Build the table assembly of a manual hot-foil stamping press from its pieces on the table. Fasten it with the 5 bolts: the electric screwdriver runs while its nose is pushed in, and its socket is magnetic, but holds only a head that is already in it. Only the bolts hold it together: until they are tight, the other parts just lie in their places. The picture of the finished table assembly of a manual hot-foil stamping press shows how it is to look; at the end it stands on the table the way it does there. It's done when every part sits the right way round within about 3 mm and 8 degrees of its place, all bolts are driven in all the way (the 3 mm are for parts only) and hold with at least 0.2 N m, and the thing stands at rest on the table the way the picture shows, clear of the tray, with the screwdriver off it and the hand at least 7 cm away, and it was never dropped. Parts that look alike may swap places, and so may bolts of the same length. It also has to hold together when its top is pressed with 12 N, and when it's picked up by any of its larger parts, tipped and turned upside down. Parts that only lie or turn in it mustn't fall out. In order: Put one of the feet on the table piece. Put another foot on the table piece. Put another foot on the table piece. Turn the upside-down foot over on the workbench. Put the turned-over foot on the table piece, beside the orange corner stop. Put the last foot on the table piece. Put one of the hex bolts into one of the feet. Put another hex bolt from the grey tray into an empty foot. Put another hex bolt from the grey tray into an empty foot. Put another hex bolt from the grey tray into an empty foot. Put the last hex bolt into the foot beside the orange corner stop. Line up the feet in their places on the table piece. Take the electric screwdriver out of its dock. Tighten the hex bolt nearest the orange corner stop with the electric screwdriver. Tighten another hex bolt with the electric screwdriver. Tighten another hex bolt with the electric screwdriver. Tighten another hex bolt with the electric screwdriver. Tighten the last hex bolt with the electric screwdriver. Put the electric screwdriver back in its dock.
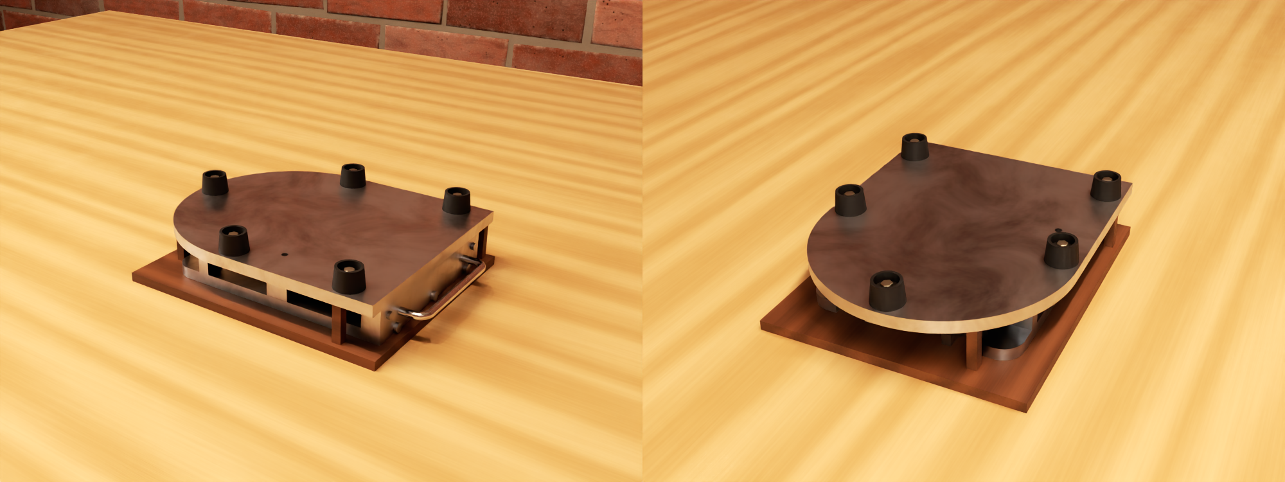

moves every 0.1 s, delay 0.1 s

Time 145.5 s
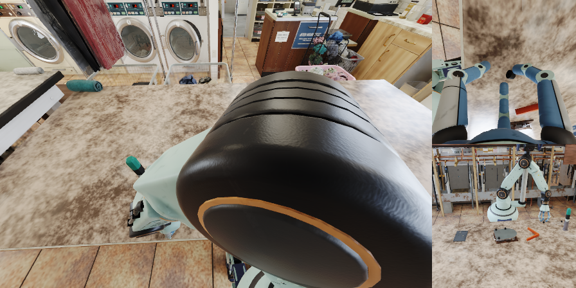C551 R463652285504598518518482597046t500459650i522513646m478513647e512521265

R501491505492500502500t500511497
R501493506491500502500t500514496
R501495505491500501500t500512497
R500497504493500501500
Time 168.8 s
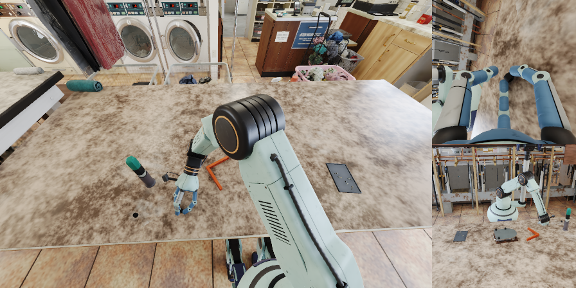C551 R464654292473557423520582554020t500482646i516509647m485508647e515548301

Rt500505500i495498500m505497500
Rt500505500i500500499m501500499
Rt500505500i500501499
Rt500505500
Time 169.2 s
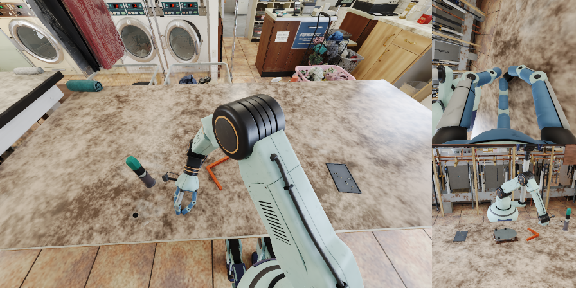C551 R464654292473557423520582554015t500488647i516508647m486507647e515548301

Rt500505500
Rt500505500
Rt500505500
Rt500502498i496498498m504498498
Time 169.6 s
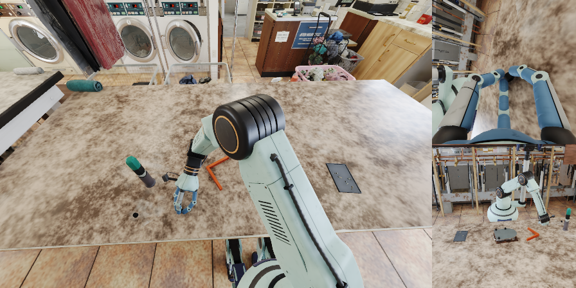C551 R464654292473557423520582554012t500494647i516509647m486508647e515547301

Rt500504497i492495496m509495496
Ri491495496
Rt500504498
Rm506499497
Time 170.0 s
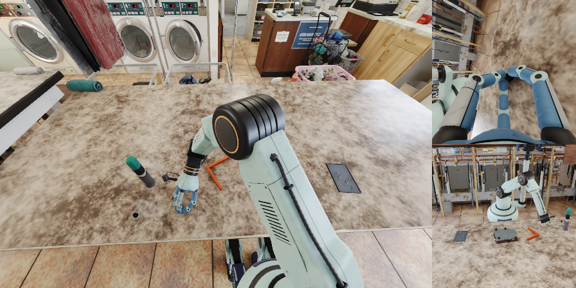C551 R464654292473557423520582554006t500495645i514506645m489505645e515547301

Ri494499498
hold
hold
hold
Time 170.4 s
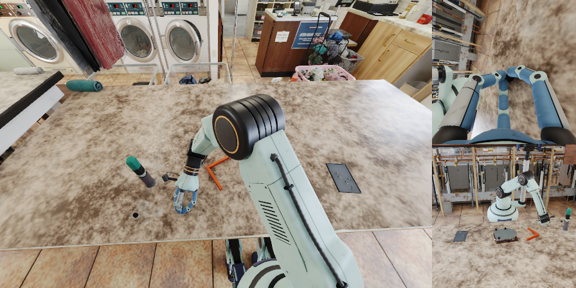C551 R464654292473557423520582554005t500495645i514506645m489505645e515547301

hold
R501499500
R500497500501500499500
R500495499507500498500i494498497
R499495497513500496500m506498498
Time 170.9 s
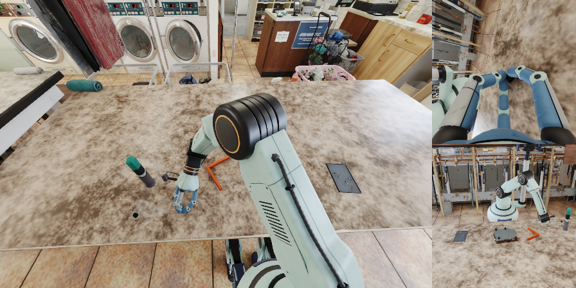C551 R464653292474561425521579557005t500496645i514507646m489505645e515545299

R499496497516500494500
R498498497517500494500i494498498m506497497
R499499497517500494500t500502499i496498499
R500500500499500500500
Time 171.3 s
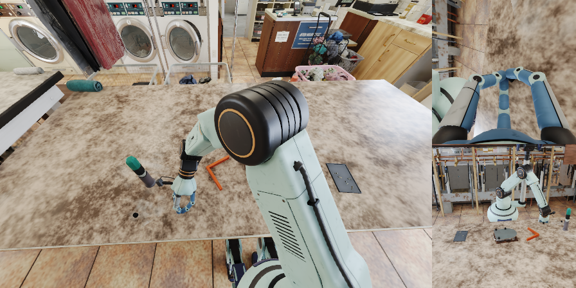C551 R464652291480579442527561574001t500496645i510505644m491505645e516534290

R500500502492500503500t500503499m505497498
hold
hold
Rt500504498i496498498m506497497
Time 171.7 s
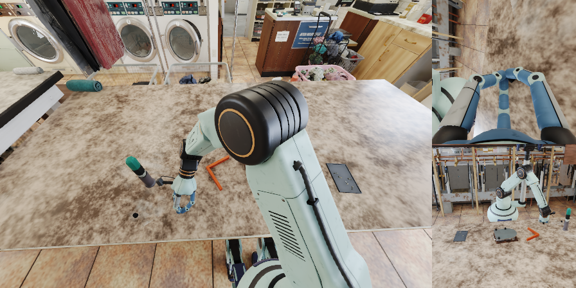C551 R464652291478574437525567570001t500497645i510505644m491505645e516537292

R500501500
R500501500501500499500
R500500499506500498500
R499499498510500497500
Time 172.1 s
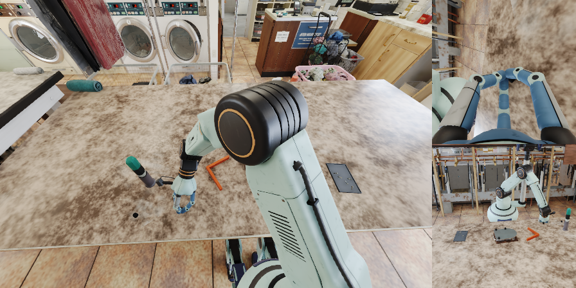C551 R464652291479577440526564572000t500497645i510505644m491505645e516536291

R499499497511500496500
R499500498512500496500
R499499498513500496500
R499500497513500495500
